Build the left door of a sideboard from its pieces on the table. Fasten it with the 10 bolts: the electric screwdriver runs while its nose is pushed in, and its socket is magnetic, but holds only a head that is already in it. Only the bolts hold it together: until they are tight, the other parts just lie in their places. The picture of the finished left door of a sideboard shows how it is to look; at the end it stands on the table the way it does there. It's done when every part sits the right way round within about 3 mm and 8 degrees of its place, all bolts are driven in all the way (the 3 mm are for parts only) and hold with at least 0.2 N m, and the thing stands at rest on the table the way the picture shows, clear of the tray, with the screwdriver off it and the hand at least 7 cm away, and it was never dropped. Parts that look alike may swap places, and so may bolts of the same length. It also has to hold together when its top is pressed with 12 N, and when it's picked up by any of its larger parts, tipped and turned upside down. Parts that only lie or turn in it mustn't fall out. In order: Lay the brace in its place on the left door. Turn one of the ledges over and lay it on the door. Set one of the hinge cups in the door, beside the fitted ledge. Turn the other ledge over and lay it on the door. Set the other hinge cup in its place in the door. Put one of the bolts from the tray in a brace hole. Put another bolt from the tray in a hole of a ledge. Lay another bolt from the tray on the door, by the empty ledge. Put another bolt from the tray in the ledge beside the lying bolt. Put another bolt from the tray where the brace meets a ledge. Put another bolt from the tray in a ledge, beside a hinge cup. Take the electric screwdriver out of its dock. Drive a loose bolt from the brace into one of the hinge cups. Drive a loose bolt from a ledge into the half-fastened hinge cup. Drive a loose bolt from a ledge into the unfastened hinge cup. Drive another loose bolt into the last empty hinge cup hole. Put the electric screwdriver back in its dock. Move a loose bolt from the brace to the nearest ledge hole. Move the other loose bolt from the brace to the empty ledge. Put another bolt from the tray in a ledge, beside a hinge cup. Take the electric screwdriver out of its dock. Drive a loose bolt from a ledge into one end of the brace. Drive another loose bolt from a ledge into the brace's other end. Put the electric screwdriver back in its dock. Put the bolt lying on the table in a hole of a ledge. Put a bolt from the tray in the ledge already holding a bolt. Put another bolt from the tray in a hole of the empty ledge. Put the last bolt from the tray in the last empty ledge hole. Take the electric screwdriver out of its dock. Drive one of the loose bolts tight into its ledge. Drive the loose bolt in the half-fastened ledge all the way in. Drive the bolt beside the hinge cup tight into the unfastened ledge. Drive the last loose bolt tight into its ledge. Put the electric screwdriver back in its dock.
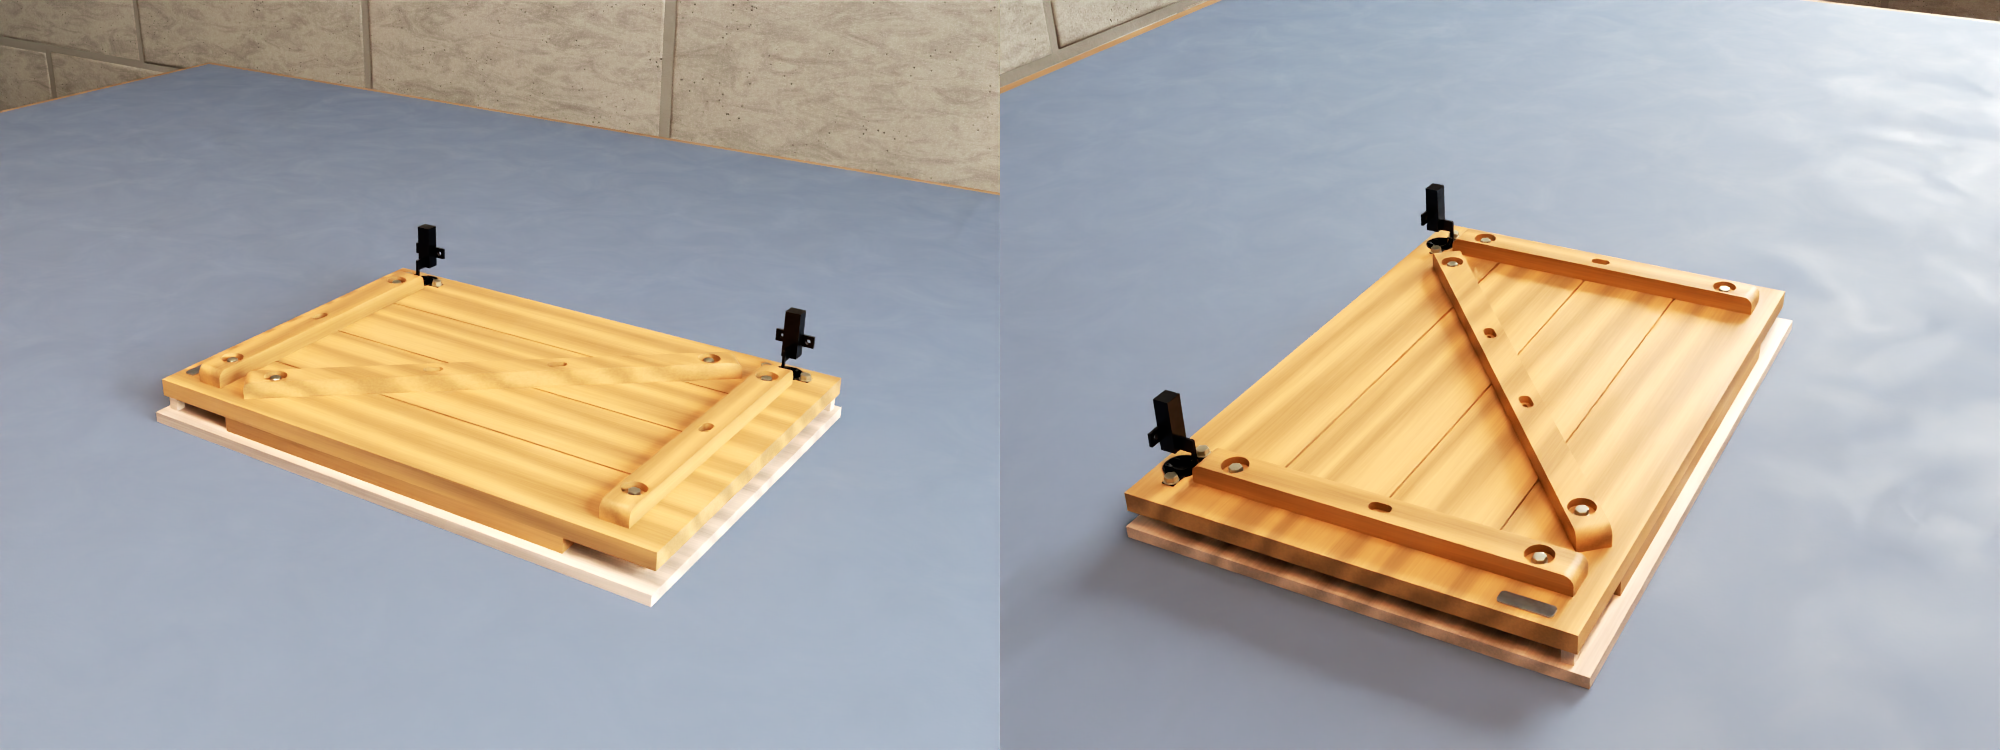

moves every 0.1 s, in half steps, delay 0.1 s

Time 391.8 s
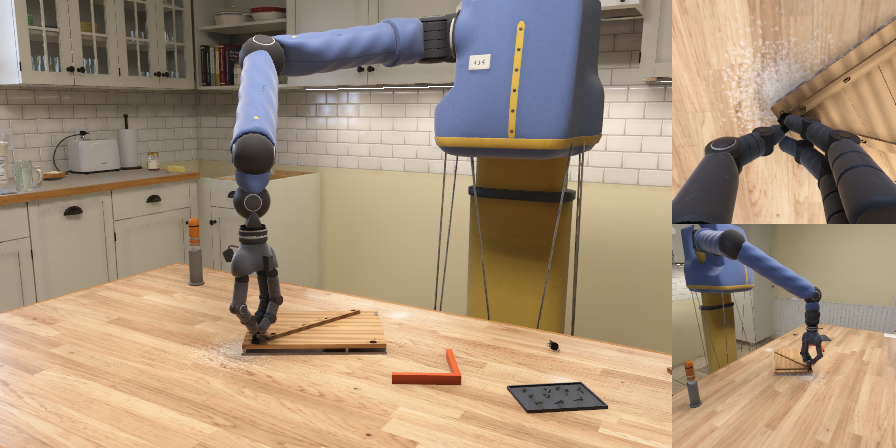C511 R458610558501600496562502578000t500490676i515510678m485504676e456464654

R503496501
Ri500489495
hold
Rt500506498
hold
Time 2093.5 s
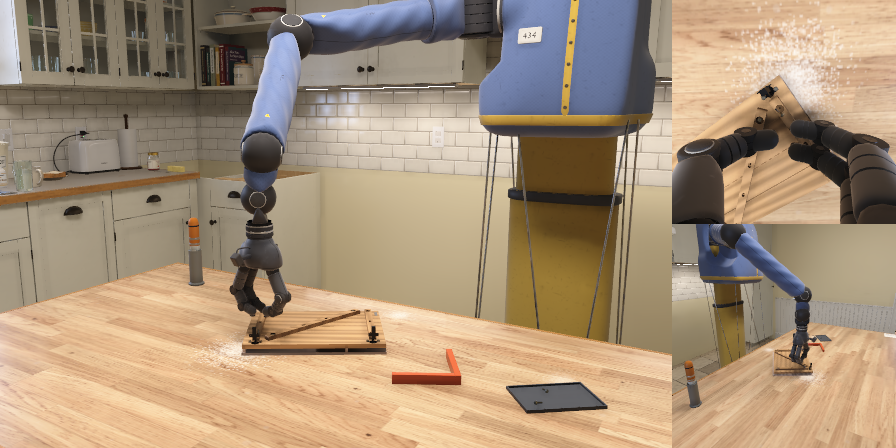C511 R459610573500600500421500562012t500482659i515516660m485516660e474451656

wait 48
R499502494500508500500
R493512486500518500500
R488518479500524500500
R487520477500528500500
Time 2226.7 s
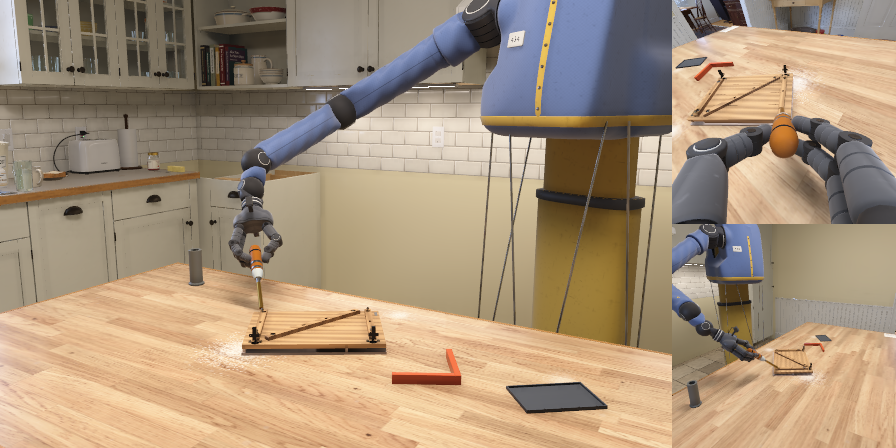C511 R448594637514558419402516495018t500475675i515519677m485513676e507499780

hold
hold
hold
hold
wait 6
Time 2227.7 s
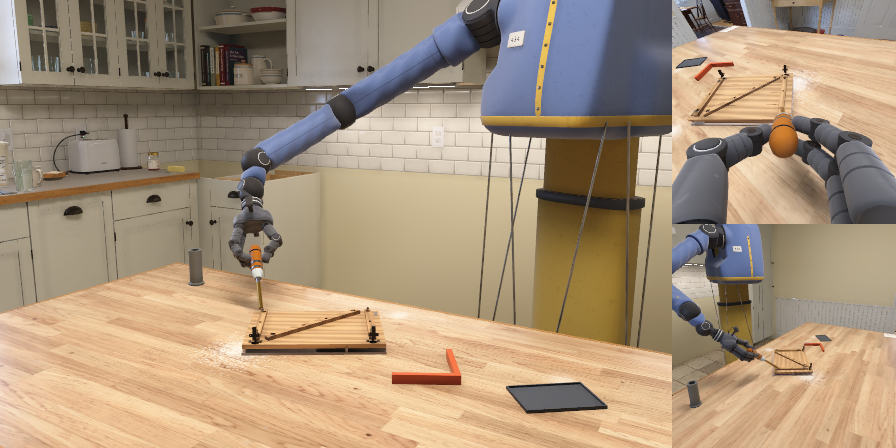C511 R448594637514558419402516495018t500475675i515519677m485513676e507499780

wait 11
Rm500495499
hold
hold
Rm500495498
hold
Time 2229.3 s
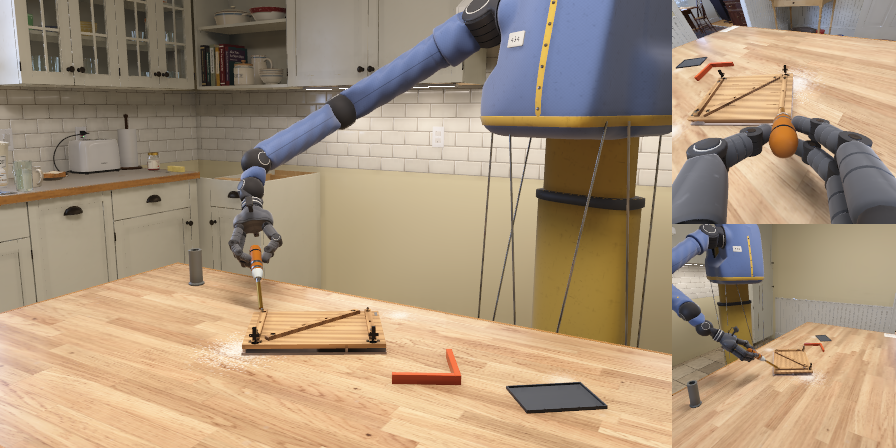C511 R448594637514558419402516495018t500475675i515518677m485513676e507499780

hold
hold
hold
R503494500
R503490502
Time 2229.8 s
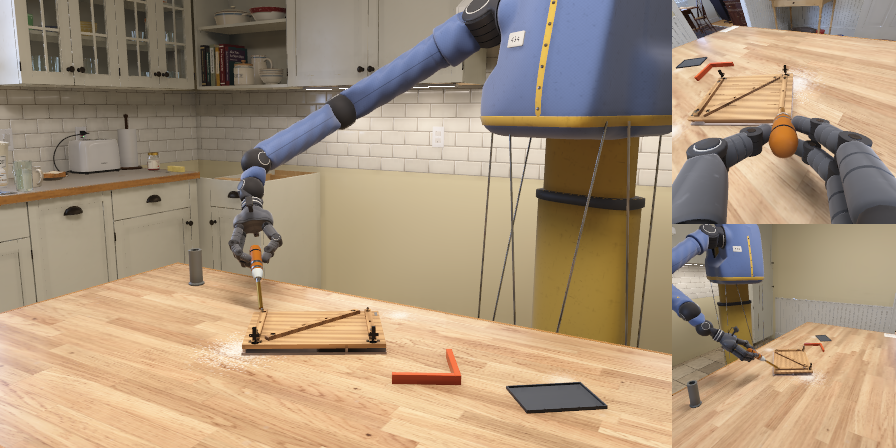C511 R449594637514558419402516495018t500475675i515518677m485513676e507499780

R501486511t500520492i500475488
R498480522502500501500
R494474531503498500500
R492472532504498498500
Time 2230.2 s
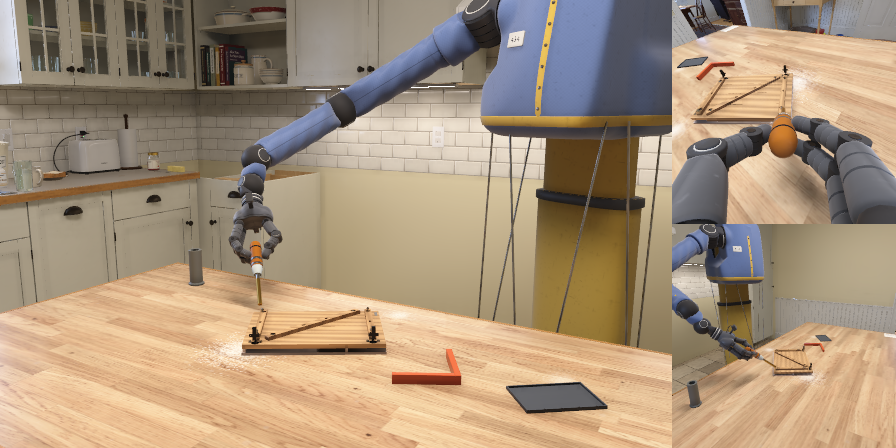C511 R448592639514558420401516495018t500475675i515518676m485513676e507497783

R494476526503498500500
R499484514503498500500
hold
hold
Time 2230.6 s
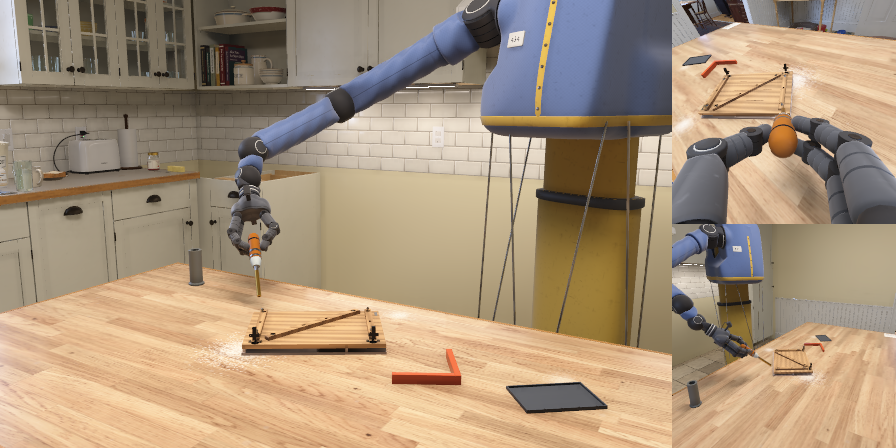C511 R446587645515560422402517494018t500475675i515518676m485513676e507493786

hold
hold
hold
hold
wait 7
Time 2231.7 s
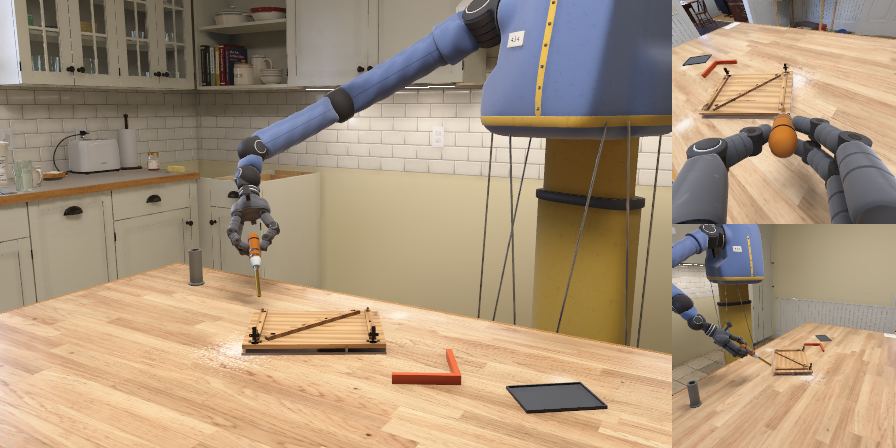C511 R446587645515560422402517494018t500475675i515518676m485513676e506493785

hold
Rm500496499
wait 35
R504496498
R507500491499500502500
R511504483499500504500
R514508476498498506500
R516512474498498506500
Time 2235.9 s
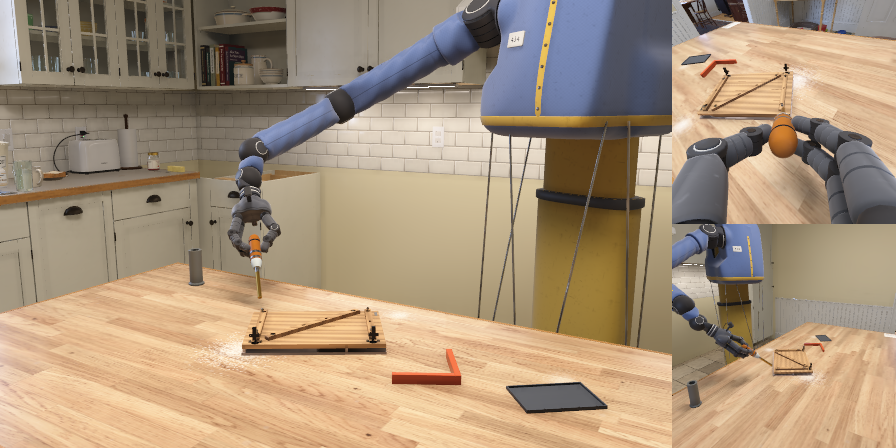C511 R447588644515560422402516494018t500475675i515518676m485513676e507494785

R516514477498500506500
R514510483499500504500
R506502492
R501496498499500502500
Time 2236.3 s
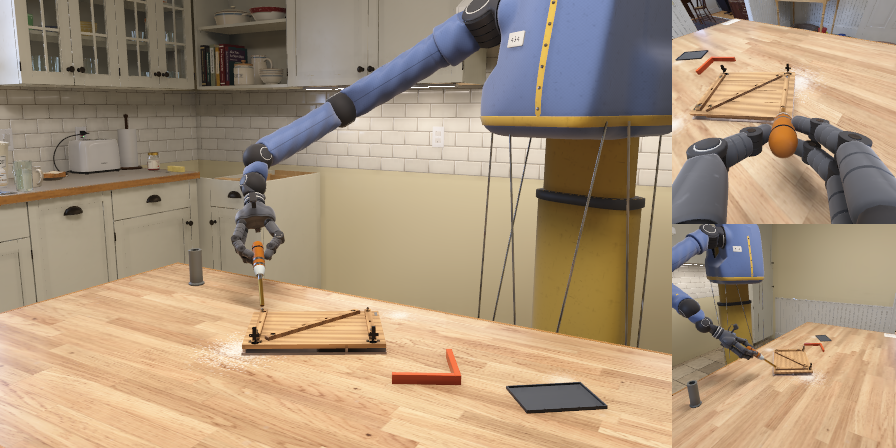C511 R450592638513560421401512492018t500475675i515518676m485513676e507497783

hold
hold
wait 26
R504496498
R505498497
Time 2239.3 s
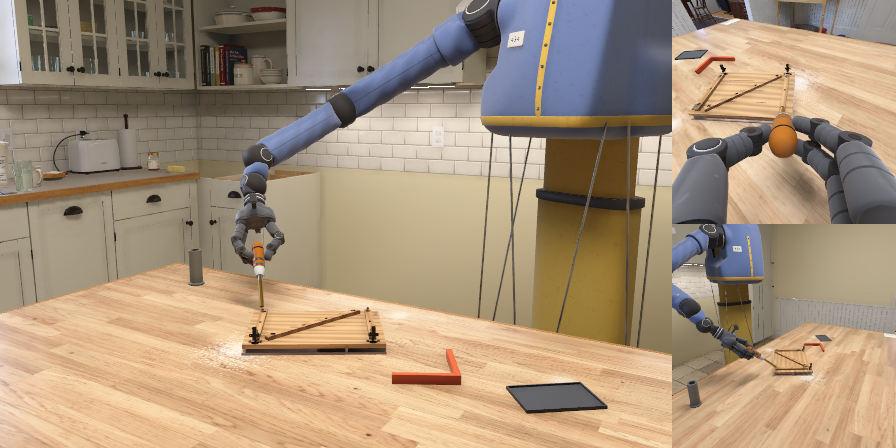C511 R450592638513560421401511492018t500475675i515518676m485513676e508497783

R505498494
R505498494
R504498495
R504498498
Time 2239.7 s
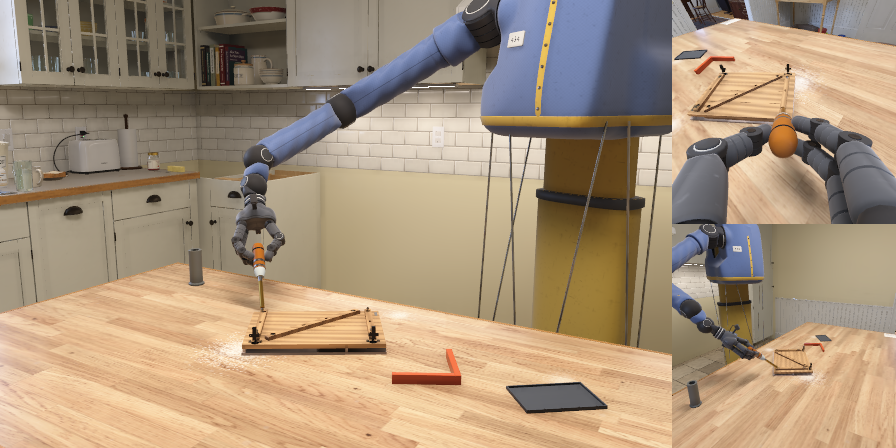C511 R450592637513560421401511492018t500475675i515518676m485513676e508498782

R504498498
R505500497
hold
R504498495
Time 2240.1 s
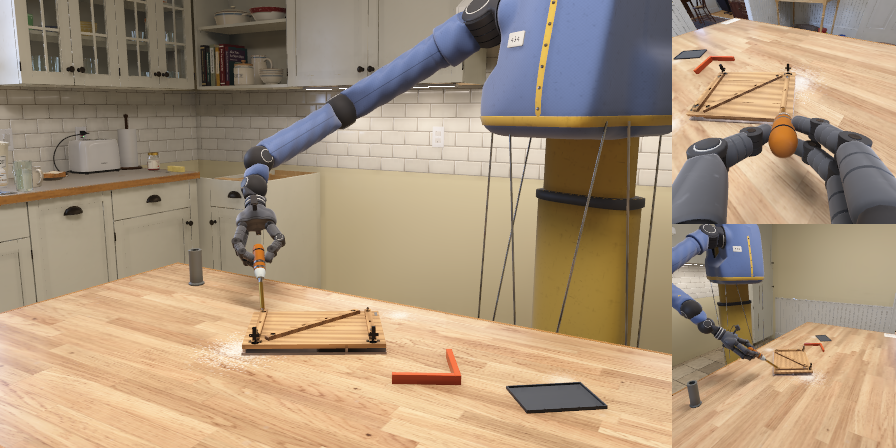C511 R450593637513560421401511492018t500475675i515518676m485513676e508498781

R504498495
R503496500
hold
hold
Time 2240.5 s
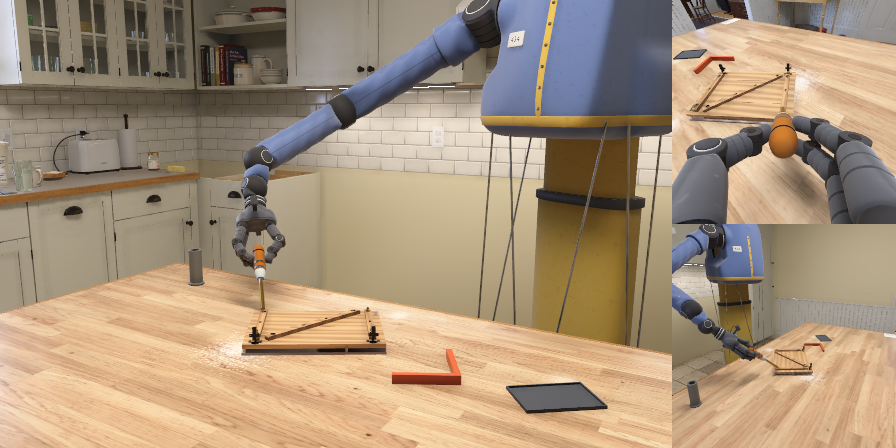C511 R450593636513560421401511492018t500475675i515518676m485513676e508499781

hold
hold
hold
hold
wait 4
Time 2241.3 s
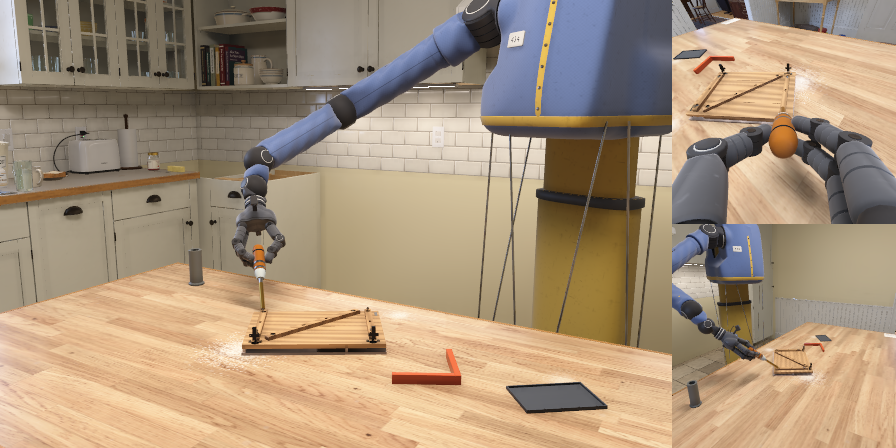C511 R450593636513560421401511492018t500475675i515518676m485513676e508499781

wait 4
Rt500521491
hold
hold
Ri500476489
hold
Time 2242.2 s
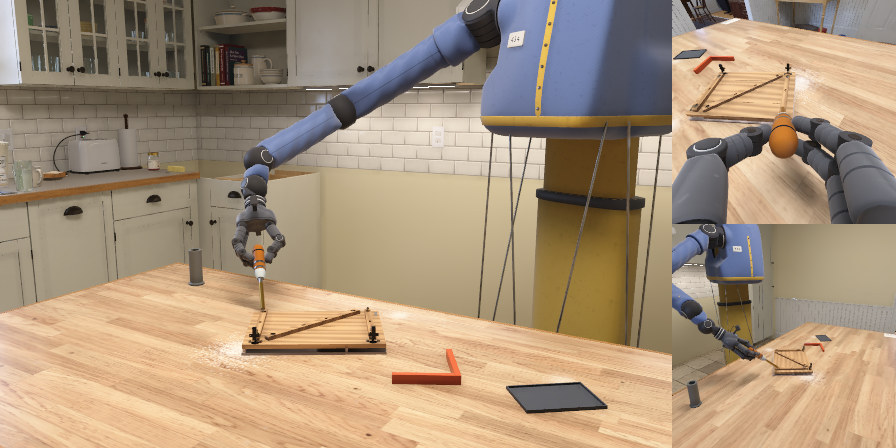C511 R450593636513560421401511492018t500475675i515518676m485513676e508499781

hold
hold
hold
hold
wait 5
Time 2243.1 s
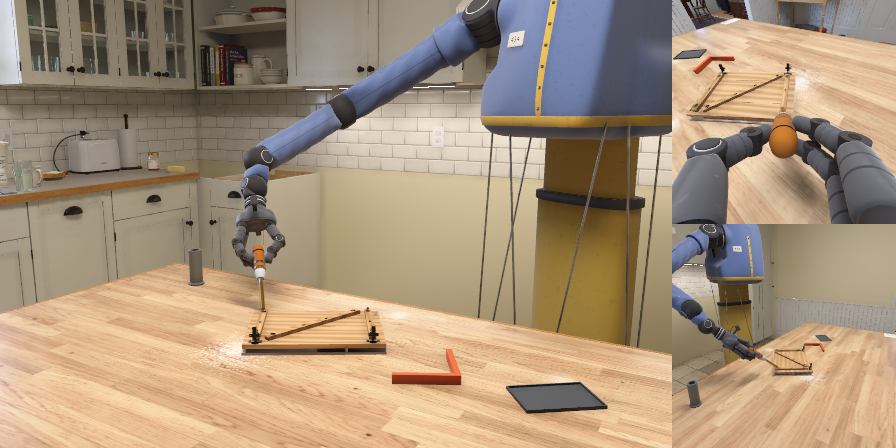C511 R450593636513560421401511492018t500475675i515519677m485513676e508499781

hold
Rt500520492
hold
R503494500
R502490507
R500484516
R497478526
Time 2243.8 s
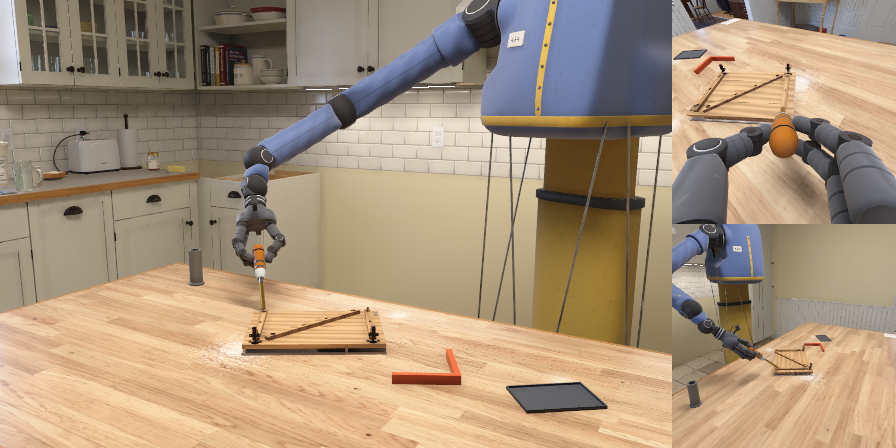C511 R450593637513560421401511492018t500475675i515519677m485513676e508498782

R495474532503500500500
R496476530
R497480523
R499488514
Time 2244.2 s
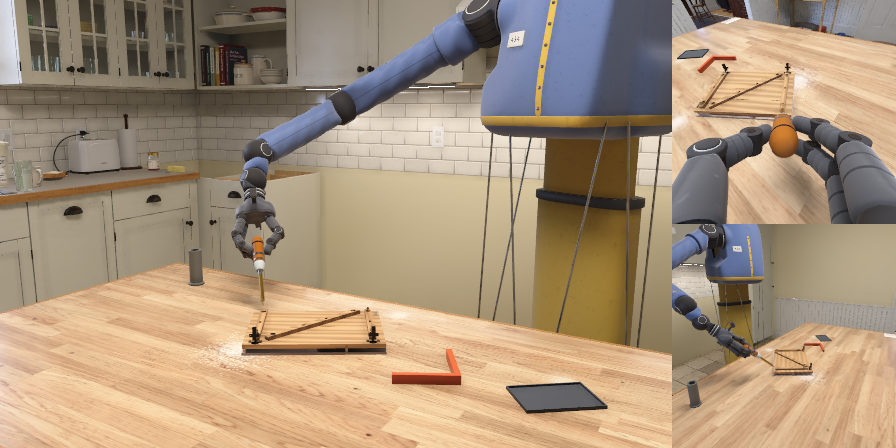C511 R449589642513561422401511493018t500475675i515519677m485513676e508495787

hold
hold
hold
hold
